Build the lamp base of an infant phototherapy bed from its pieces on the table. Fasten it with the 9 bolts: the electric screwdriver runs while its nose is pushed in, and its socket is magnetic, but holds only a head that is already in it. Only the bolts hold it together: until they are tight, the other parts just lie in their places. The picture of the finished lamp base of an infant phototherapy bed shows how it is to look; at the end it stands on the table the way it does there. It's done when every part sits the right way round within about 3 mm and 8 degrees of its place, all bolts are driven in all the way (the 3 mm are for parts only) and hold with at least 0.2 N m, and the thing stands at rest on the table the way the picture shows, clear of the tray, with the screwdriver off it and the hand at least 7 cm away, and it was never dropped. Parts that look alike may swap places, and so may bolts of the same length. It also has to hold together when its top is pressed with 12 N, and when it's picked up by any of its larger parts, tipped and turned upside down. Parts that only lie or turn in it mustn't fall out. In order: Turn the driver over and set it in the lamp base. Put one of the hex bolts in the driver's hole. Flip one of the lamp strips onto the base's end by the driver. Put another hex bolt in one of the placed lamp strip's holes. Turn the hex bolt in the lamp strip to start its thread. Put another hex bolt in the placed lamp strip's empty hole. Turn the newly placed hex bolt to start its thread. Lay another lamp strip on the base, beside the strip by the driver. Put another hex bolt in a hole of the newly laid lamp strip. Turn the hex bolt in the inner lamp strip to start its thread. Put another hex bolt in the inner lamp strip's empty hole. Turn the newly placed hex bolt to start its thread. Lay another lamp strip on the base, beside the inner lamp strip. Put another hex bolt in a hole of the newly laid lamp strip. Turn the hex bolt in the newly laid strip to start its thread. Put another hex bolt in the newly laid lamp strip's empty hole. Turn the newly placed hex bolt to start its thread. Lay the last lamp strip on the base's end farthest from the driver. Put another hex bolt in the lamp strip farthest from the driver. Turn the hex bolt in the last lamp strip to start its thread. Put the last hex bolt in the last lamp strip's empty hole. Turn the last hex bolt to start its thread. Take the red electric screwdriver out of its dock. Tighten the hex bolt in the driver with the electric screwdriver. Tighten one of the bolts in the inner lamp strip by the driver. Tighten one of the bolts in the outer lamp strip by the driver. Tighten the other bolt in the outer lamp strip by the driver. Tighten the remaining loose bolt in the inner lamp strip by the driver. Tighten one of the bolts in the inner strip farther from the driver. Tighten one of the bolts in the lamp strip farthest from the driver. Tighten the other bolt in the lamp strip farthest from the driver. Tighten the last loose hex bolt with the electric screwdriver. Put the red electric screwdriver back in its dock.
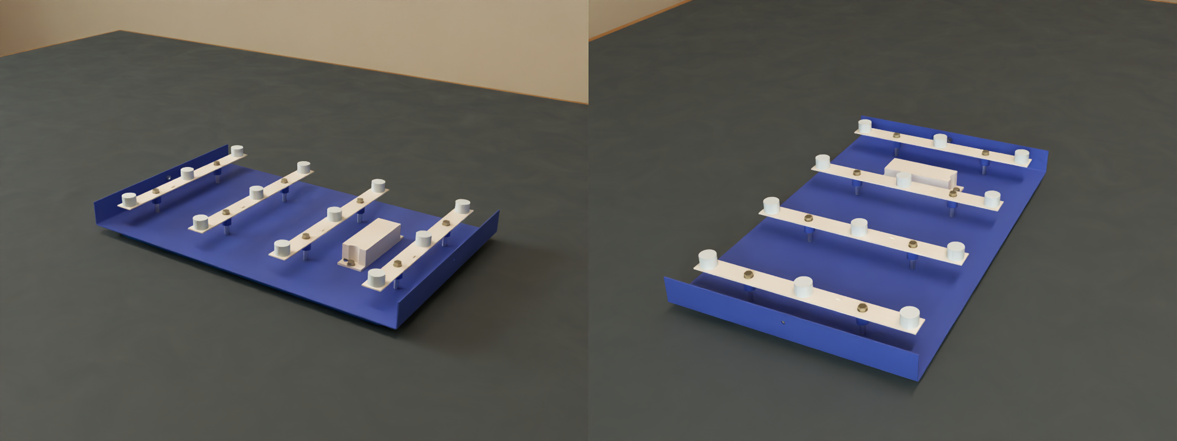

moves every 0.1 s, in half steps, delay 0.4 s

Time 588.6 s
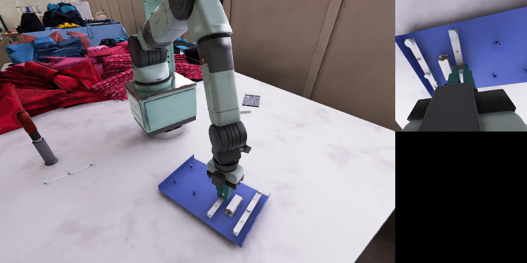C535 R518628347501600499421502561021e500499384

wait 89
R500498500
R500494500
R500488500
R500474500
R502462506500498502500
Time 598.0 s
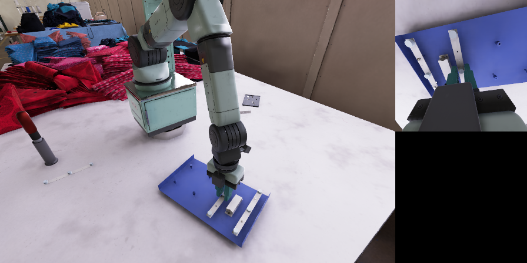C535 R518628347501600499421502561018e500499384

R507454518502496504500
R514458539503492508500
R520468561503486512500
R527482582505482514500
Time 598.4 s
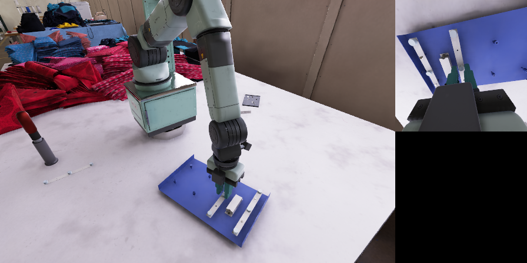C535 R518624347501600499421502561018e499497386

R532490596505478516500
R534492598507478516506
R538494603507478516500
R536494598507478514500
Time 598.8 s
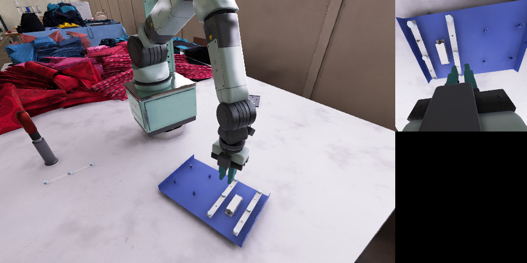C535 R521617356495600501417495555018e503490394

R534494600507478512500
R534494600509478511500
R536496604509478511500
R534500598507478508500
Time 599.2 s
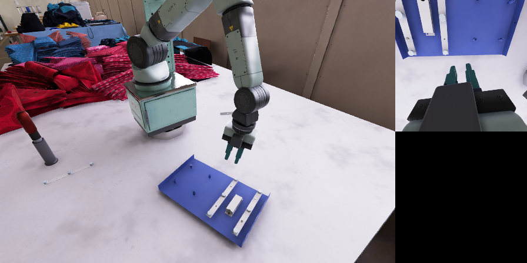C535 R528615377483599503410484541024e513487407

R534498598507480508500
R538498601510478507500
R540498601510478505500
R540500603510478505500
